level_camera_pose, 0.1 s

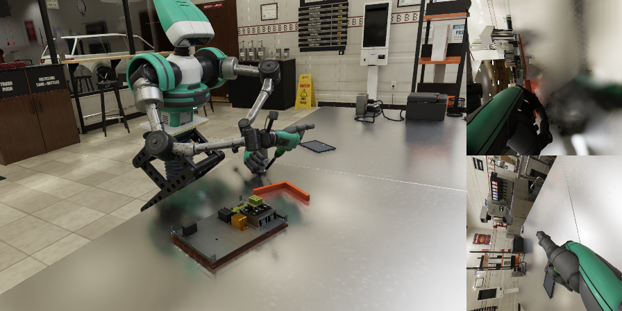R 206 306 1178, 35 -19 91, 84 50 -22, 0, tips 66 95 80, 22 42 75, 5 40 74, -12 39 73, -29 45 75. L 91 481 1179, 65 65 -39, 52 0 85, 0, tips 18 -39 106, 20 -51 108, 6 -45 65, -10 -42 58, -22 -41 53. Base. Camera 484, -2 32 95, 100 6 0
R552576544535481591584550478000t500500500i500500500m500500500r500500500l500500500 L523620545565565461552500585000t500500500i500500500m500500500r500500500l500500500 B500500500

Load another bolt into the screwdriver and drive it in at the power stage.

R551577545536481592584550478000t499500500i500501496m500502496r500501497l500500499 L523621545565566461552500586000t501497499i500504498
